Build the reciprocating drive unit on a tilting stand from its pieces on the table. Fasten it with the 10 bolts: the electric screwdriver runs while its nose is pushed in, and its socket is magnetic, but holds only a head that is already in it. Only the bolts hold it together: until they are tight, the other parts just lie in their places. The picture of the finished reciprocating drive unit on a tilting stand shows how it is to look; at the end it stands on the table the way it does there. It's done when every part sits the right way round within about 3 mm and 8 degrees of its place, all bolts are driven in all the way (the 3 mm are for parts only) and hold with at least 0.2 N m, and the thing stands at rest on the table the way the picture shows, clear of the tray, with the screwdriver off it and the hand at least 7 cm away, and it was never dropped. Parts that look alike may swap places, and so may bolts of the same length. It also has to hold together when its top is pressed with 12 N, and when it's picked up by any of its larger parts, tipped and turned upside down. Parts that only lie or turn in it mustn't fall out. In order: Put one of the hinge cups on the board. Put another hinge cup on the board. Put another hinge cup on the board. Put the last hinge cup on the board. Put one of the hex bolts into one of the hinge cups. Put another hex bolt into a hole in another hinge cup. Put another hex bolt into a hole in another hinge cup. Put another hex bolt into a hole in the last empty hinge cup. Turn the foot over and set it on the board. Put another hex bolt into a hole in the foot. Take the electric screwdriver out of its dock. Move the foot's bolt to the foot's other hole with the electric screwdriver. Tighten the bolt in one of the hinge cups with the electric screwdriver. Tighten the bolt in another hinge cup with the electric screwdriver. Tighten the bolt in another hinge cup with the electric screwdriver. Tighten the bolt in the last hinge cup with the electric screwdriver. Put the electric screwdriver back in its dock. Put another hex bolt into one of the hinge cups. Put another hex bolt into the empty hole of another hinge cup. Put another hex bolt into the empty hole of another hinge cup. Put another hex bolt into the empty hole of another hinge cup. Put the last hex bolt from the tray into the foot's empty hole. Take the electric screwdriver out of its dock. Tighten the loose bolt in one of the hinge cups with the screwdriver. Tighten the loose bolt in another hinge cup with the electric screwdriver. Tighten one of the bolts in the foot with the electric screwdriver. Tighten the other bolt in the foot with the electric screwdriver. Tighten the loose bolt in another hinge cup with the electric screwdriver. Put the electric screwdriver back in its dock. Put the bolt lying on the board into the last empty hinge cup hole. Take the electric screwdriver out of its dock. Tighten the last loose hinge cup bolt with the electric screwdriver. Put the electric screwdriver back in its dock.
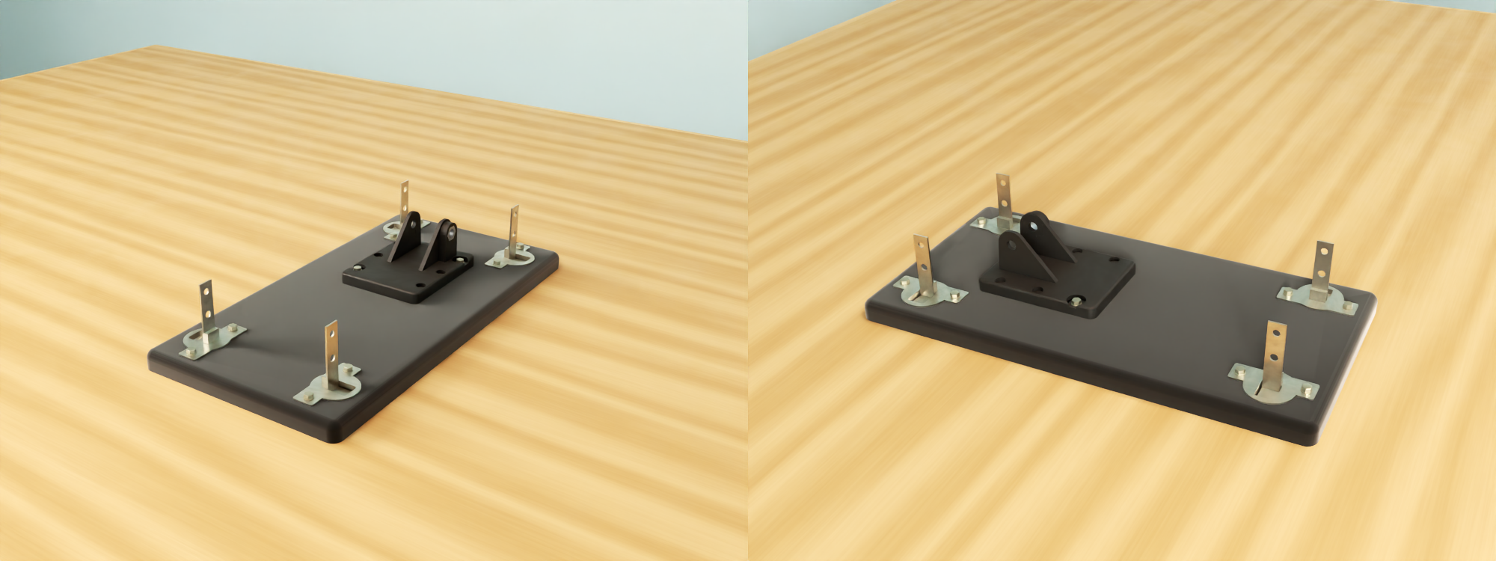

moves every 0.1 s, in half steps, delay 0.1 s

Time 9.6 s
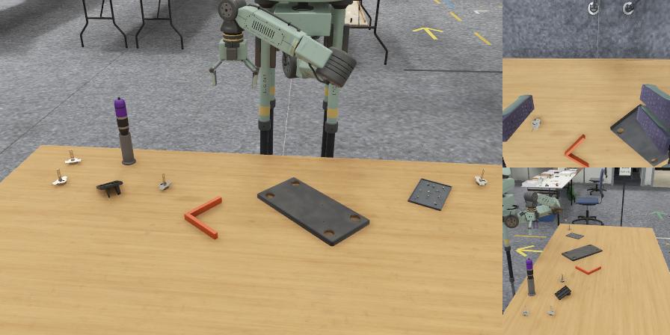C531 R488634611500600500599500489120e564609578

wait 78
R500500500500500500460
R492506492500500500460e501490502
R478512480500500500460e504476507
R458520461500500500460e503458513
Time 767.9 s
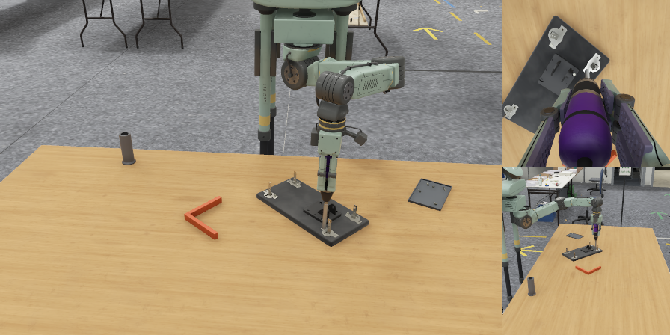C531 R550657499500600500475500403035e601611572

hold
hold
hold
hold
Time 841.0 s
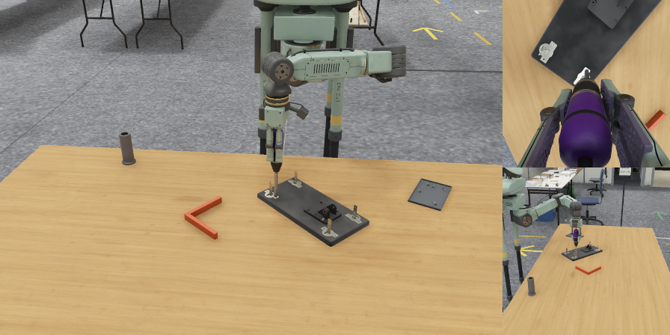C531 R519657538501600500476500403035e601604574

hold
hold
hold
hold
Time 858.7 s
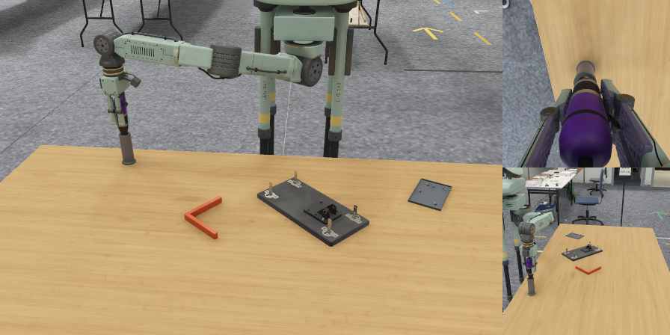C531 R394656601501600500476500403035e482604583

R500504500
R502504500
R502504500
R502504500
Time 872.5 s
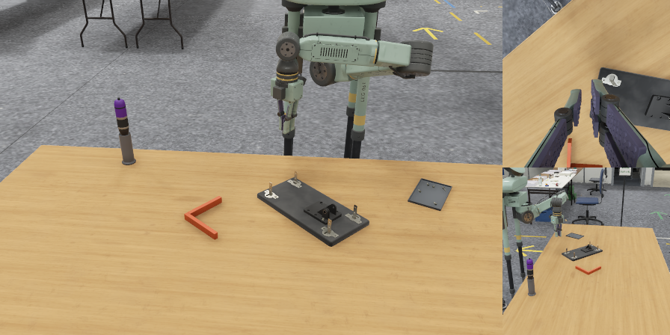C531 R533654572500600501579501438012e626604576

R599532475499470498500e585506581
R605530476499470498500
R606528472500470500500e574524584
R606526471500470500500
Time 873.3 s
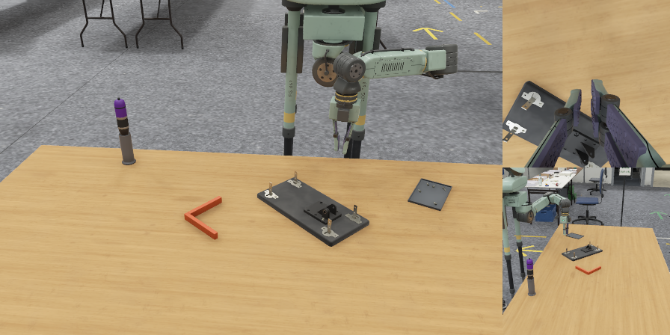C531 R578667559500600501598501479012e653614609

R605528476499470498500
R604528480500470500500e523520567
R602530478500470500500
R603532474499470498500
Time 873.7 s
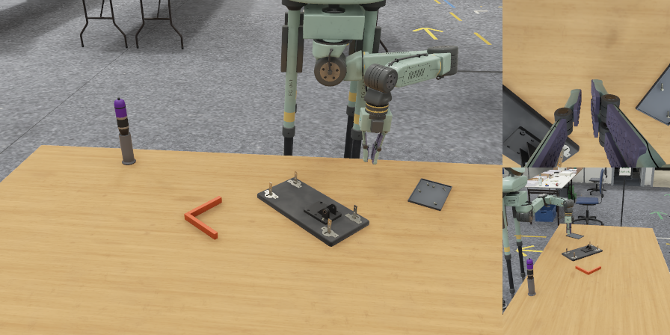C531 R599673554499600501600501500012e659618622

R602534472499470498500e509518539
R602532472500472498500
R604532472500470498500
R591532475498474500500e504516517
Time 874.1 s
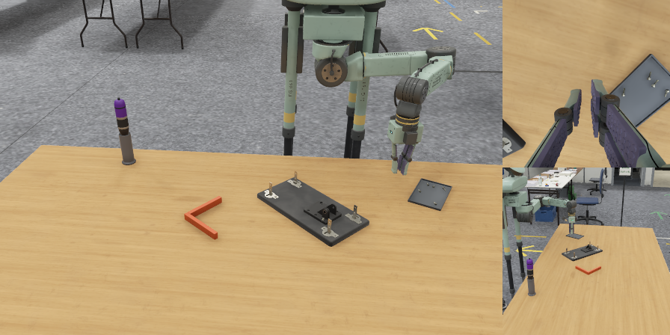C531 R621680548499600501598500521012e660623629

R571536478498478500500
R545536484499486498500
R519532490
R503520495
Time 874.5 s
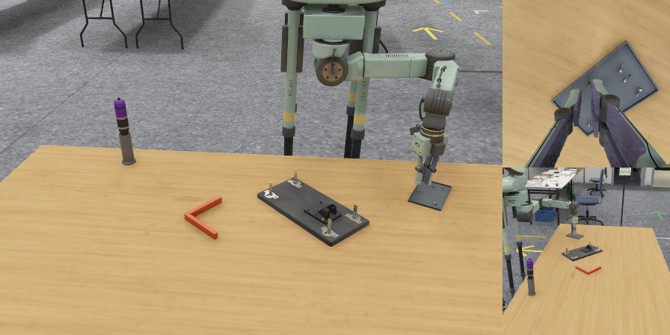C531 R631687545500600501595500532012e661626630

R500510500
R500504500
hold
hold
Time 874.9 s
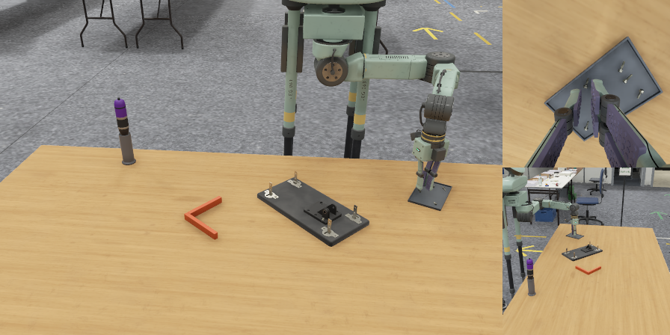C531 R631689545500600500595500532012e661627630

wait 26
R500504500
R500510500500502500500
R500516500500504502500
R498518501500506502500
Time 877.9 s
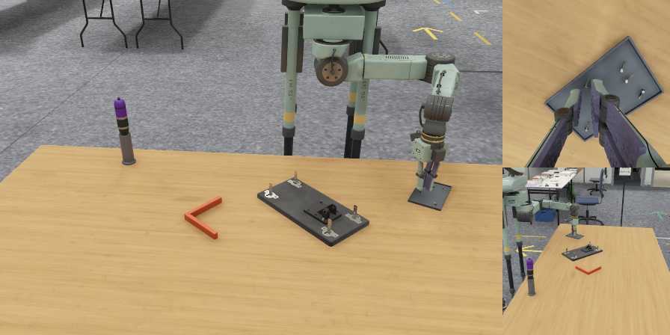C531 R631690545500600500595500530012e661628630

R498518501500506500500
R500514502
R500510498
hold
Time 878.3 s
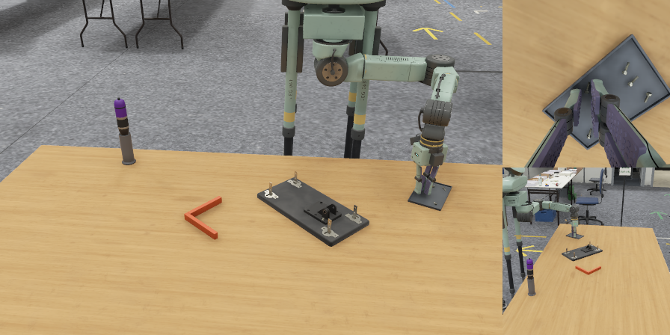C531 R631693545500600500596500528012e661630631

hold
R500500500500500500488
hold
hold
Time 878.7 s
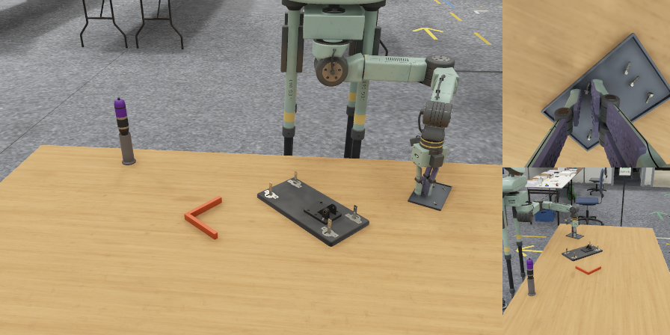C531 R631693545500600500596500528010e661630630

hold
hold
hold
hold
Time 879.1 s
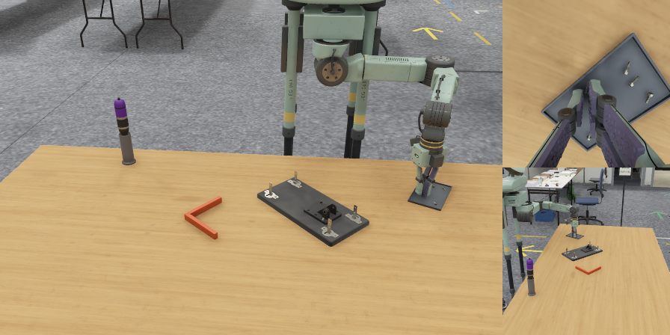C531 R631694545500600500596500528006e661630630

hold
hold
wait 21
R500498500
R500494500
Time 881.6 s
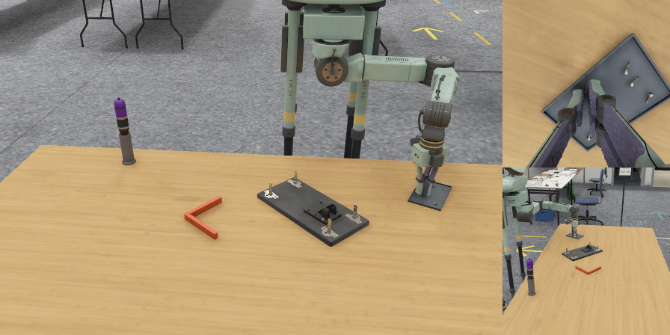C531 R631693545500600500596500528006e661630630

R500482500e500484500
R498464501500502500500
R485452501500512500500
R465450500500526500500
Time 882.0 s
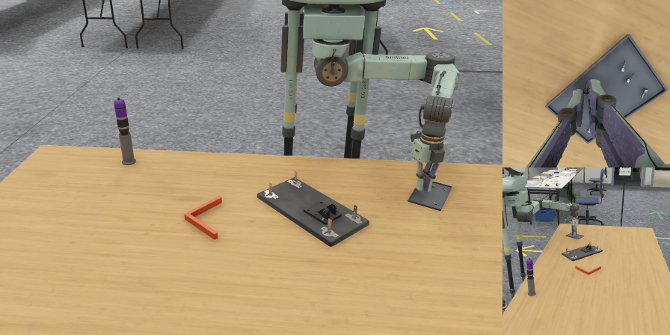C531 R630687545500600500597500525006e661626630

R443458496500542500500
R425464494502556500500e493480463
R415468494502566500500
R411470494500568500500
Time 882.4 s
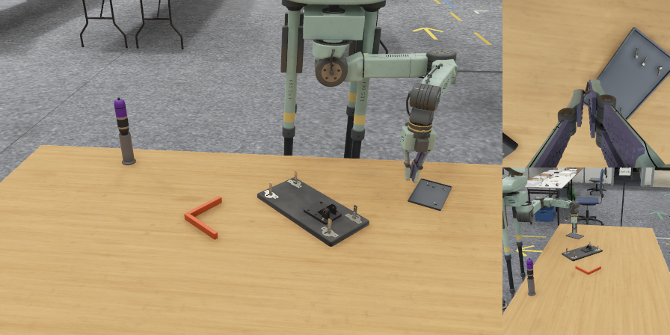C531 R616679544500600501599500487006e659622623

R411472494500566502500e486488449
R409472494500568502500
R407474494500568500500
R405476493500568500500e476490432
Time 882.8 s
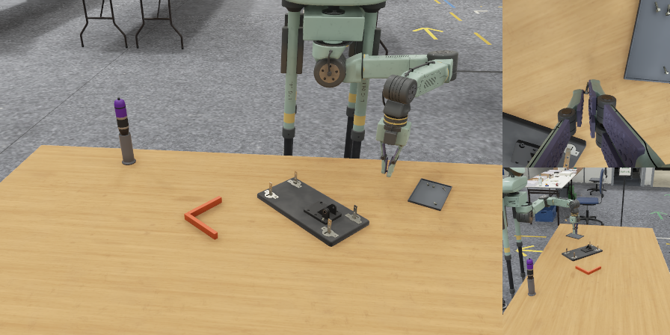C531 R597673543500600500582500443006e656620612

R402486495502568500500
R402494495500568502500
R405504493500566502500e462506429
R407504492500566502500
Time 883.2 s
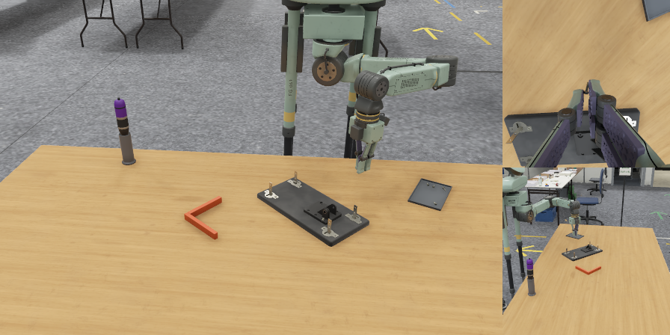C531 R575672542500600501541500409006e649620597

R405504493500568500500
R401500492500568500500e446504427
R401500492500568500500
R404500495500568502500e440502434
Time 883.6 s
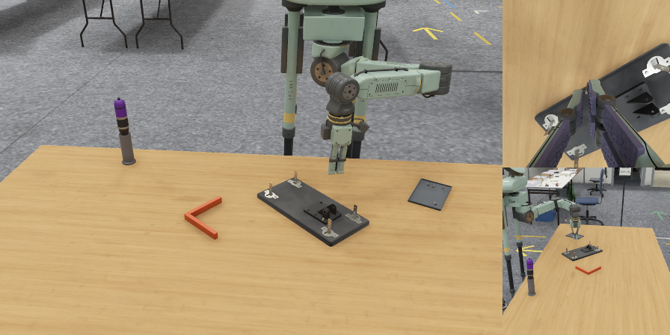C531 R558672541501600501500501400006e637621582

R406500495500568502500
R406504495500568502500
R402506495500568502500e426506441
R405500493500566502500
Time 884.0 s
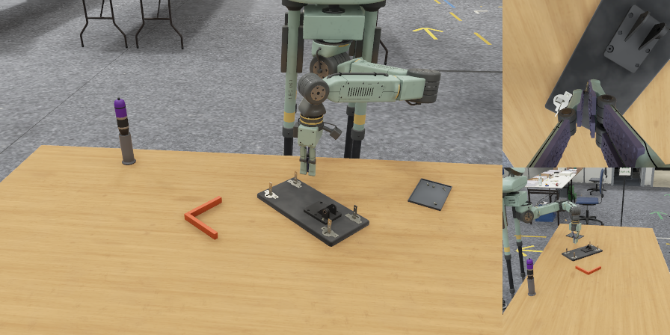C531 R536672540500600501448501414006e623621569

R404498495498566501500
R404498495498568501500
R407502494498568500500e417500461
R411506493500566500500
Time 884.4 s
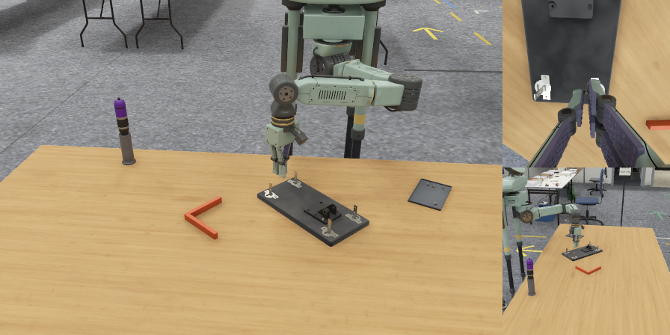C531 R519672539500600500418501443006e606622560

R409514494500568500500
R405518493500568502500e414508473
R405524493500568502500
R409524494500568502500
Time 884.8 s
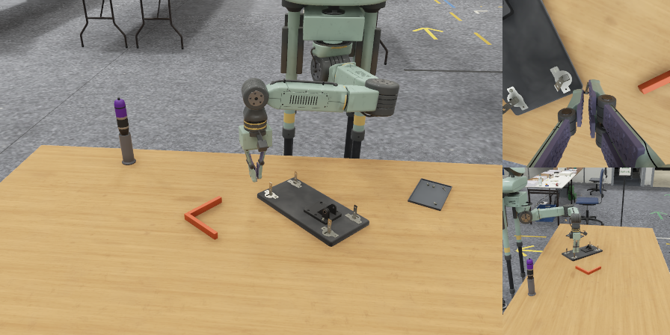C531 R497676538501600501400501493006e588623554

R411528494500568502500
R409528494498568501500e416512492
R419530494498562501500
R435532494498550501500
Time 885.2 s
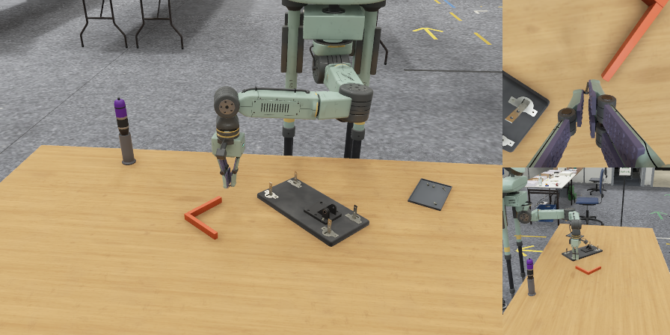C531 R480682537501600500407501538006e570627552

R456532495500532502500
R474530498500516502500
R490522500
R498514500
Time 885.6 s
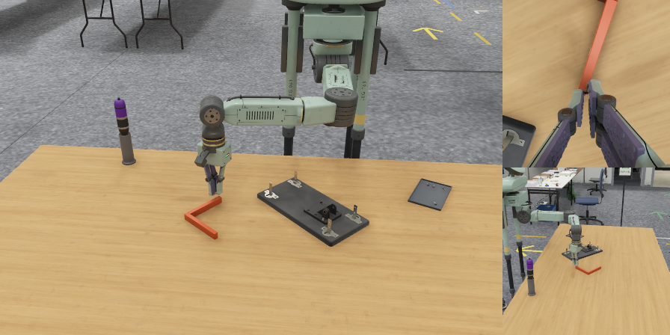C531 R475687537500600500412500548006e564630553

hold
hold
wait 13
R500502500
R500504500
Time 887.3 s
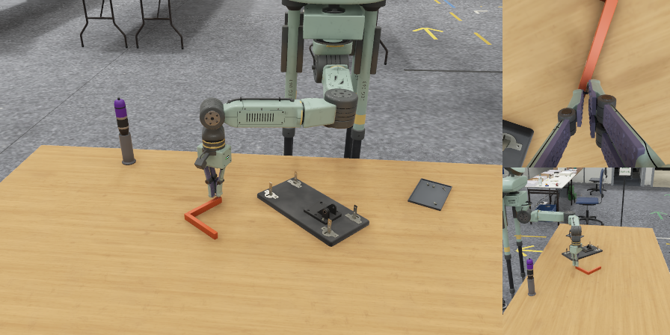C531 R475688537500600500412500548006e564631553

R499506498
R499506498500502500500
R500506500
hold
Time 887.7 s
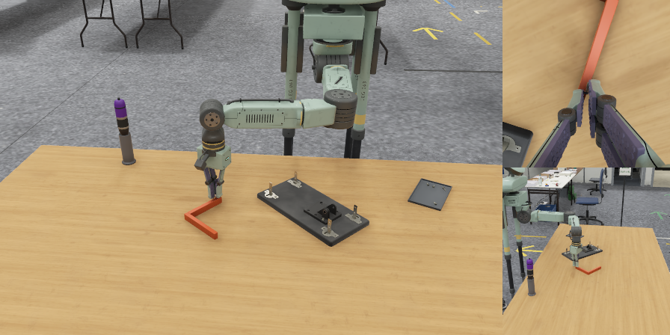C531 R475689537500600500412500548006e564631553

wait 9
R500502500
hold
R498502500
hold
hold
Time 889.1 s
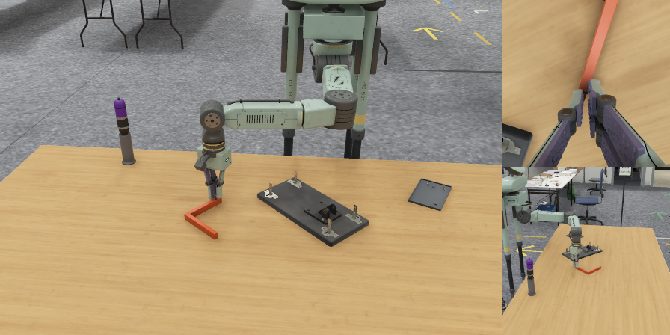C531 R475689537500600500412500548006e564631553

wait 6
R500502500500500500514
R500502500500500500506
hold
hold
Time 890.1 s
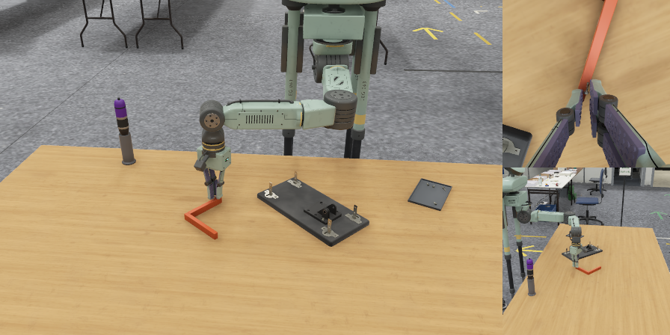C531 R475689537500600500412500548012e564631553

R500500498
R500496498e500490500
R500490498
R500478500498500501500
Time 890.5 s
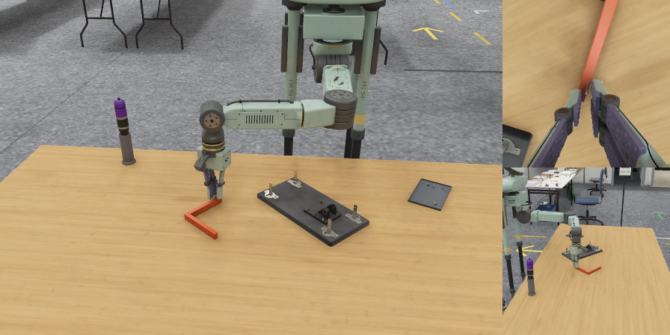C531 R475689536500600500412500548012e564630553

R502470500493500504504
R503472503483502512500
R505482503470504521500
R507496506458506529497
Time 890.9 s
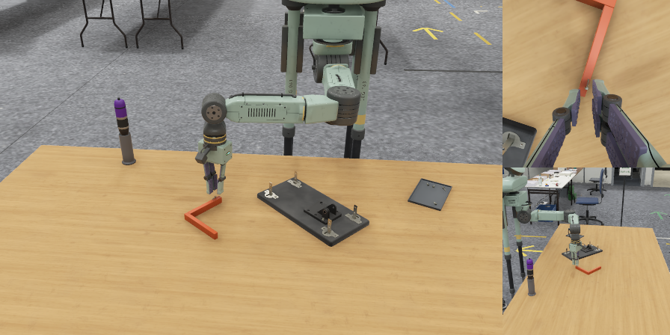C531 R476684537494599491413499549016e571628552

R508502508448506535500e587502505
R509506513445506538500
R509504513445506538500
R508506510446506536500
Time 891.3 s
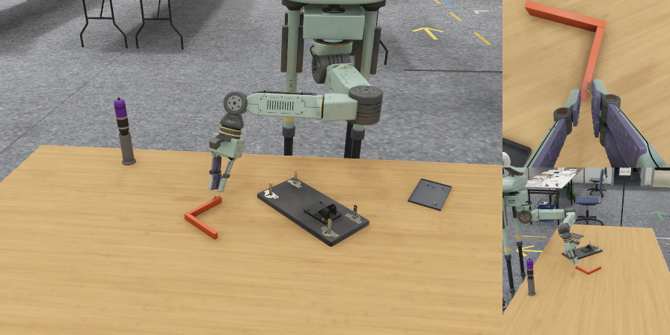C531 R477684539470586458416496553013e587630554

R506506510444506536500
R506504510442506533500
R504504509444504534500
R502506507449504531500
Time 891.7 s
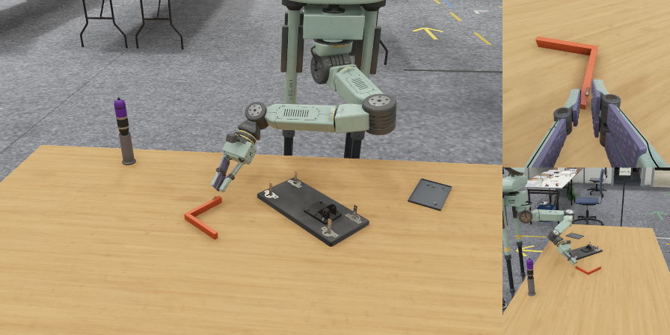C531 R479685541448549430419498559013e596642557

R501510502457502524500
R499516496474500514500
R496522493486500507500
R496518491
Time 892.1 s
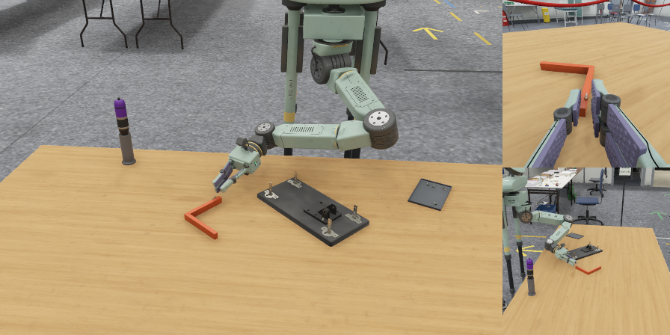C531 R479688541442526423420500560013e597652559

R498510493
hold
hold
hold
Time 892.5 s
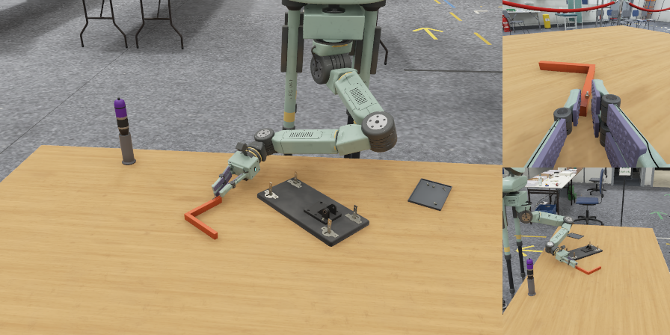C531 R478690540442526422420500560013e597652559

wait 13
R498502500
R497502497
R493504494500502500500
R492502492
R492502492500502500500
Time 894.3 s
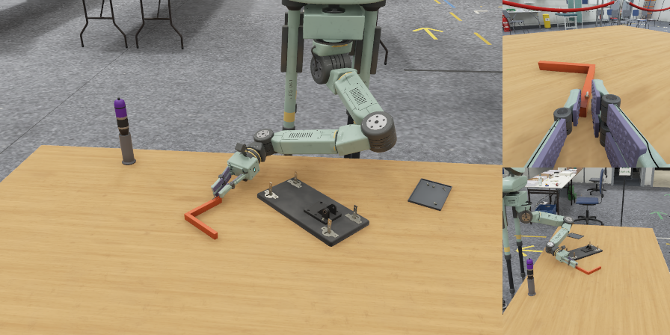C531 R477690539442526423420500560013e596652559

R496502493
R497502495500502500500
R499500498
hold
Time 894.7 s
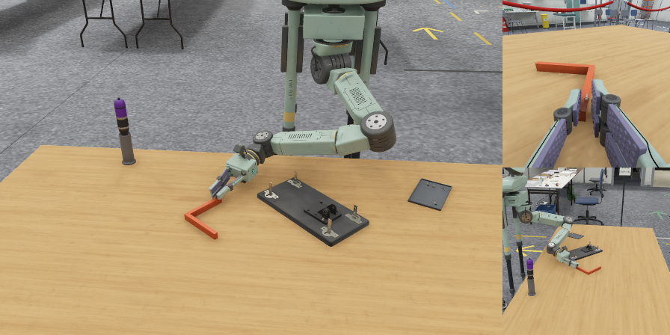C531 R476691538441526423421500561013e596652559

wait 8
R498500500
hold
hold
hold
